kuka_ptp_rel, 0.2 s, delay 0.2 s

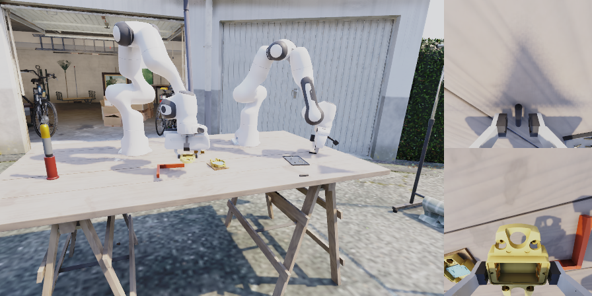R joints 8 15 18 143 -13 23 -129, 474 -142 90, 1 0 -100, -25 -97 0, 68. L joints -21 25 -20 141 24 26 -188, 376 665 28, -8 -11 -99, 81 -59 0, 26. Camera 1570 -379 448, -90 33 -28, 34 94 2

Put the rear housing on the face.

R: PTP_REL {A1 3.51, A2 2.27, A3 1.72, A4 -2.84, A5 -2.15, A6 1.10, A7 1.35}
R: GRIP(58.6)
